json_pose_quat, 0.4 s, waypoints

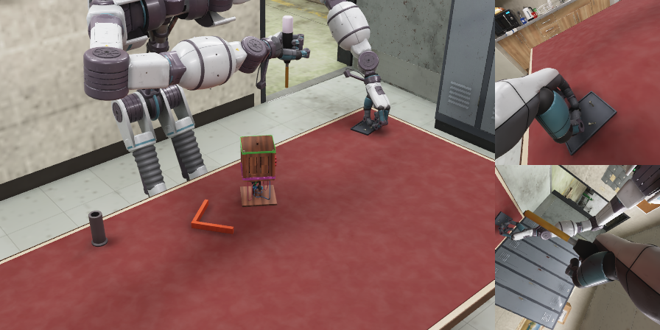R 519 235 454, 49 87 -3, -87 49 -1, 0, tips 47 75 129, 29 49 83, 7 48 83. L 461 631 4, 0 -18 -98, -99 13 -3, 0, tips 24 -44 133, 27 -72 135, 8 -54 93. Base. Camera 1909 -1136 1180, -67 53 -51, 63 78 -2
{"right": {"position": [0.519, 0.235, 0.454], "rotation": [0.605, -0.364, 0.617, 0.347], "gripper": 0.000, "thumb": [0.047, 0.075, 0.129], "index": [0.029, 0.049, 0.083], "middle": [0.007, 0.048, 0.083]}, "left": {"position": [0.461, 0.631, 0.004], "rotation": [0.059, 0.655, -0.750, 0.069], "gripper": 0.000, "thumb": [0.024, -0.044, 0.133], "index": [0.027, -0.072, 0.135], "middle": [0.008, -0.054, 0.093]}, "base": [0.000, 0.000, 0.000]}

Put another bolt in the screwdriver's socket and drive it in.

{"right": {"position": [0.519, 0.236, 0.454], "rotation": [0.602, -0.365, 0.620, 0.345], "thumb": [0.046, 0.079, 0.127], "index": [0.031, 0.055, 0.073], "middle": [0.007, 0.056, 0.073]}, "left": {"position": [0.454, 0.631, 0.002], "rotation": [0.060, 0.656, -0.749, 0.069], "thumb": [0.024, -0.045, 0.133], "index": [0.027, -0.072, 0.136]}}
